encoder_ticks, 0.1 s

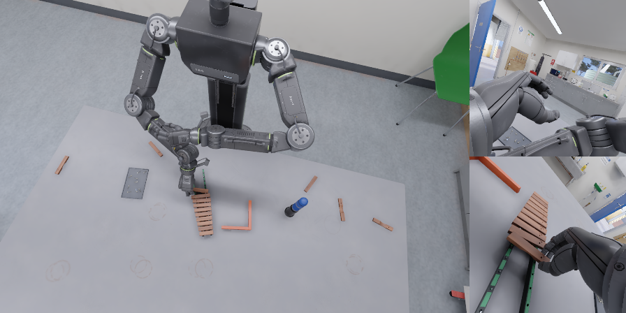R joints 43 19 -76 87 13 -66 65, 514 -4 41, -1 0 -100, 99 14 -1, 11, tips 12 27 105, 19 50 105, 5 51 105, -9 36 47, -18 35 43. L joints 70 35 -93 117 127 8 5, 396 -121 346, -35 -89 -29, -83 44 -35, 32, tips 12 -17 104, 20 -62 106, 6 -62 105, -8 -34 55, -18 -33 50. Torso joints 784. Base. Camera 779 212 1137, -40 -6 -92, -25 97 5
2534,2260,1184,3039,2196,1294,2793,11,12,27,105,19,50,105,5,51,105,-9,36,47,-18,35,43,2848,2448,986,3385,3492,2136,2105,32,12,-17,104,20,-62,106,6,-62,105,-8,-34,55,-18,-33,50,784,0,0,2048

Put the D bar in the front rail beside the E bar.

2528,2247,1181,3019,2185,1303,2797,0,14,42,100,18,43,103,4,43,101,-9,35,47,-18,35,43,2849,2448,984,3385,3493,2136,2105,32,12,-17,104,20,-62,106,6,-62,105,-8,-34,55,-18,-33,49,784,0,0,2048
